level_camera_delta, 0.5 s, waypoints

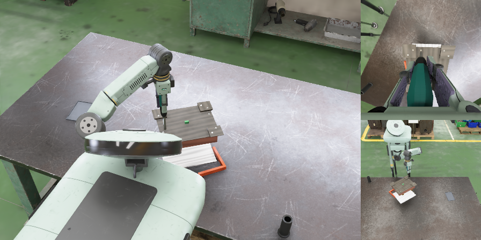R -84 1111 1255, 0 100 0, -24 0 97, 27. Base. Camera 1448, -1 69 73, 100 1 0

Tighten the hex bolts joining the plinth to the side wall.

R500499500500500500473
